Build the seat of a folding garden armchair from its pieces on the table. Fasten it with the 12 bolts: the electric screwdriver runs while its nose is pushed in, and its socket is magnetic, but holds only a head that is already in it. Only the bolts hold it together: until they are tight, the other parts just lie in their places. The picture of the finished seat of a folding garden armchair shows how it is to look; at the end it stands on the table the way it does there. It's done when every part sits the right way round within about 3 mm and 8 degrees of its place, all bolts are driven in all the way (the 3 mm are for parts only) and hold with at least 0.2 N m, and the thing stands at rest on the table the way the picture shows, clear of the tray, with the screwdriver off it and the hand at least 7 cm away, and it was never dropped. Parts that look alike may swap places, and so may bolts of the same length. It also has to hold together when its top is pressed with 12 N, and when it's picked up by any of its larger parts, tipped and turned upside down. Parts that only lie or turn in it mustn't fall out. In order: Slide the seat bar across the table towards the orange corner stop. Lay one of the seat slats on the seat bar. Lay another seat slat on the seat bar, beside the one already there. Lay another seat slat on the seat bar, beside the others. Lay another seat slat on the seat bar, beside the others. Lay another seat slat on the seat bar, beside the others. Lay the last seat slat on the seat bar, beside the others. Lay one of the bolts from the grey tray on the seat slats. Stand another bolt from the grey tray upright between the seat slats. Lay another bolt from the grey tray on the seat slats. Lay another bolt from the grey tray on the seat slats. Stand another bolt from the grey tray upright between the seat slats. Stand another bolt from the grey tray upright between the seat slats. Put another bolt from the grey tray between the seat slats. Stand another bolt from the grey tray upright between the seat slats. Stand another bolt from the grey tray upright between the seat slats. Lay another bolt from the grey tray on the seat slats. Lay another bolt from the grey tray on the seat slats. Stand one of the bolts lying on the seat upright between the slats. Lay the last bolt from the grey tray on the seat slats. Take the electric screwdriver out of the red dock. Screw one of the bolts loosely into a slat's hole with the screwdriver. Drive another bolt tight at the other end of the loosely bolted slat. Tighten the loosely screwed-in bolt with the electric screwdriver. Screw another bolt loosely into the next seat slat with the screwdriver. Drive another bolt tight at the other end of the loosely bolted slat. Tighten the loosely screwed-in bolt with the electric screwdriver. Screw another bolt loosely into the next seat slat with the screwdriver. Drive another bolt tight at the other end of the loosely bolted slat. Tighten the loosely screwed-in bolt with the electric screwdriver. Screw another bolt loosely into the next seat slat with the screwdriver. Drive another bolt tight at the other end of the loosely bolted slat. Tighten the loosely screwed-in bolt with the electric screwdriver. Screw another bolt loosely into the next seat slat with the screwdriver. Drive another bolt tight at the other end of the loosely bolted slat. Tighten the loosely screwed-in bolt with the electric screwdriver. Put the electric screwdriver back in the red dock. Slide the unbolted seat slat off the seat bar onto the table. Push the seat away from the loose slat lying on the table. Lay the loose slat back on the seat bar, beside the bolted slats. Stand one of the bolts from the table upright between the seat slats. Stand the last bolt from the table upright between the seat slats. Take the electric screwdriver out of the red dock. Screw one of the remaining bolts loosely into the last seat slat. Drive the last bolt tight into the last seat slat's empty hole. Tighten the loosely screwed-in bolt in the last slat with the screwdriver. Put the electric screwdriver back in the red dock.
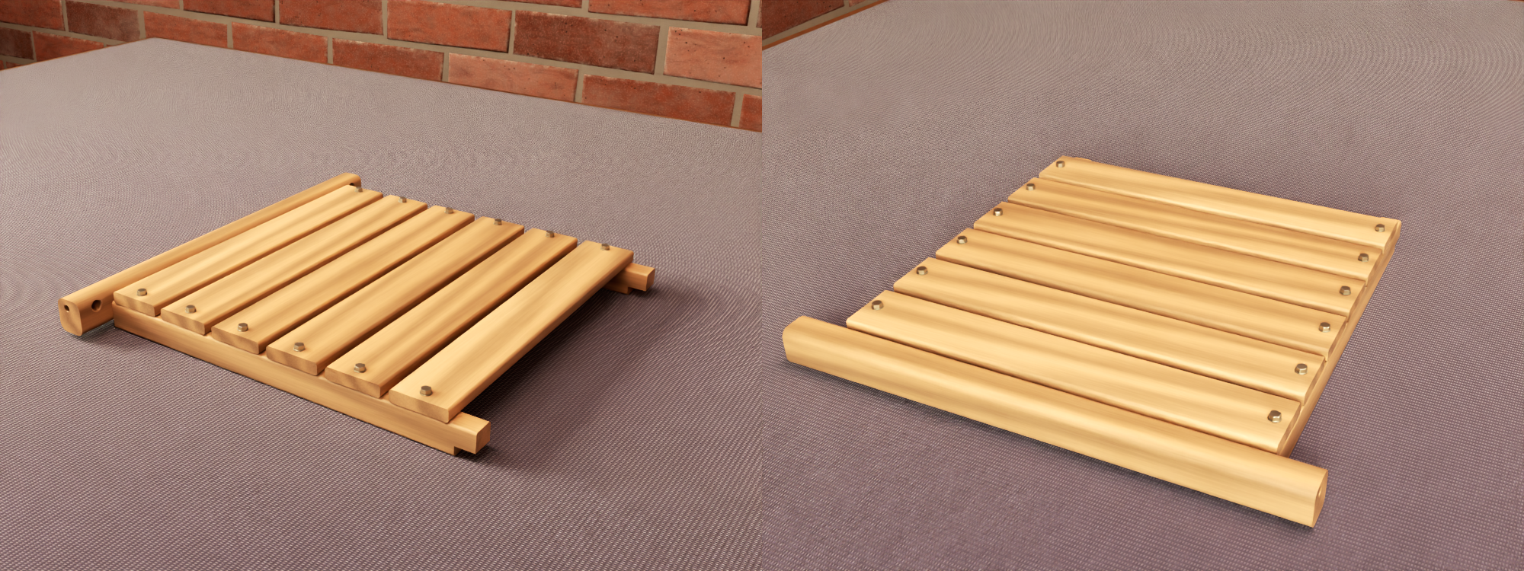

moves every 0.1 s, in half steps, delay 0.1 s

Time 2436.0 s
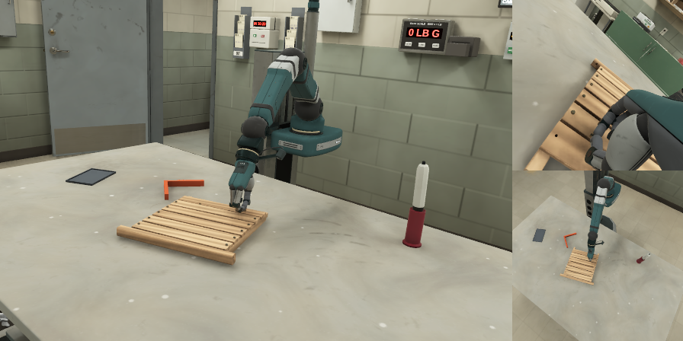C517 R503617535506600498456501410000t518540606i519554607m506544570e537522636

R500506500
R500504500
hold
hold
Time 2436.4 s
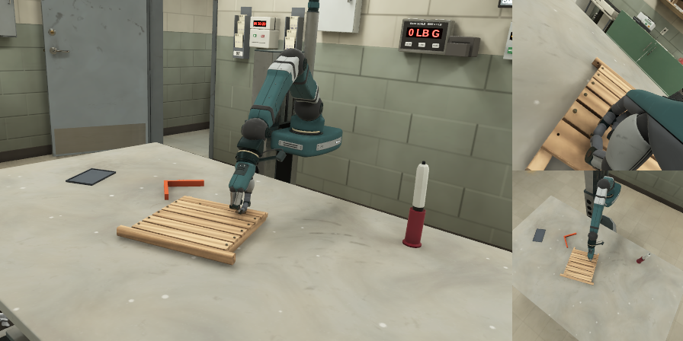C517 R503618535506600498456501410000t518540606i519554607m506544570e537522635

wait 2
Ri500499500
hold
Rt500499500i500501500
Rt500497500i500503500
Rt500495500i499505500
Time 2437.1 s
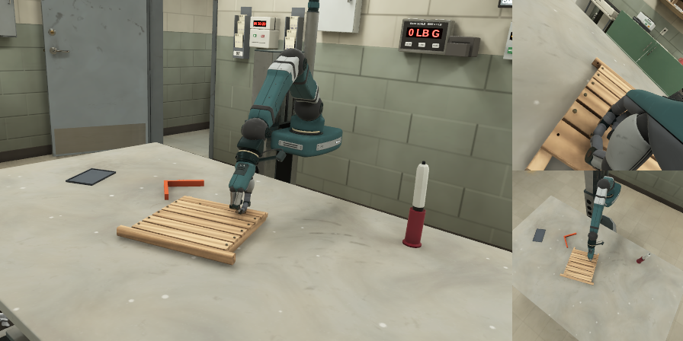C517 R503618535506600498456501410000t517540606i519554607m506544570e537522635

Rt500495500i499506500m500500502
Rt500496500
Rm500500502
Rm500500502
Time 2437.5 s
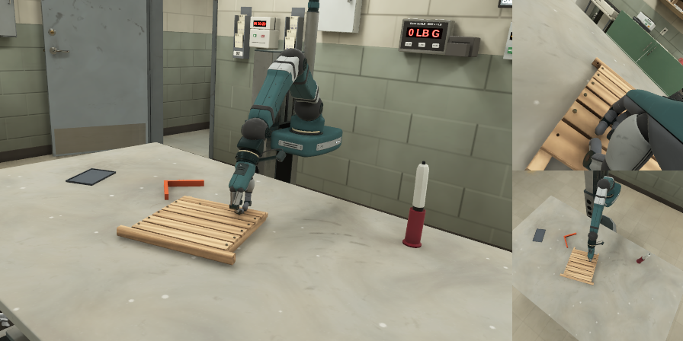C517 R503618535506600498456501410002t517535606i518560607m506544571e537522635

Rm500500502
Rm500500502
R500488500
R498472502
R488456504
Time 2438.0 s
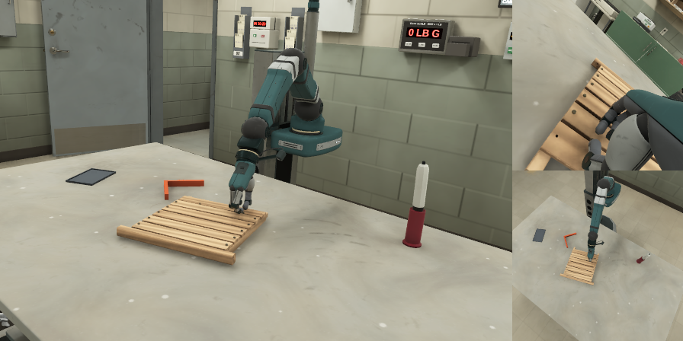C517 R503617535506600498456501410003t517534606i518561607m506543574e537522635

R474446504502500502500
R460438504504500504500
R450434508506498504500
R446438510506500504500
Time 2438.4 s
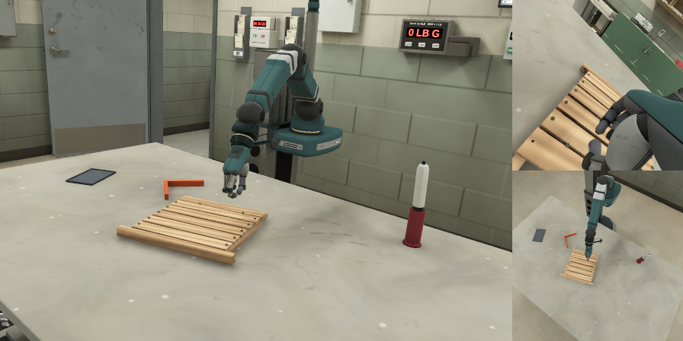C517 R497605536504600500456502410004t517534606i518561607m506543574e536519638

R450446510506500504500
R462460508
R474472504504500502500
R486484502
